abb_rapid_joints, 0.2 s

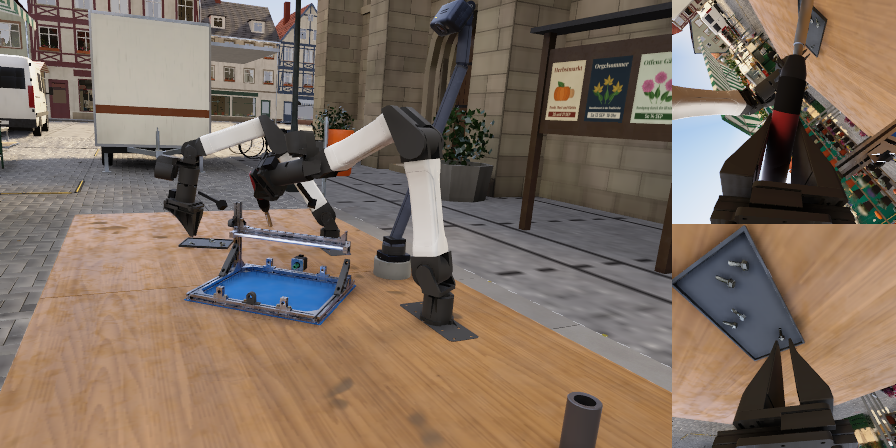R joints -15 34 77 59 93 23, 467 -400 43, 14 -10 -98, 61 79 1, 13. L joints 60 12 108 -16 94 42, 320 -180 201, 55 -80 -25, 53 56 -63, 31. Camera 655 1112 408, -39 -90 -21, -92 39 5
T_ROB_R: MoveAbsJ [-14.6,34.3,76.7,59.5,93.5,22.8], vmax, fine, tool0;
T_ROB_R: g_MoveTo 13.4;
T_ROB_L: MoveAbsJ [59.8,11.5,108.4,-15.6,94.0,41.7], vmax, fine, tool0;
T_ROB_L: g_MoveTo 31.0;

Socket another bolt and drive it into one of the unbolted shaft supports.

T_ROB_R: MoveAbsJ [-15.1,33.8,77.4,59.5,93.5,22.3], vmax, fine, tool0;
T_ROB_L: g_MoveTo 21.0;
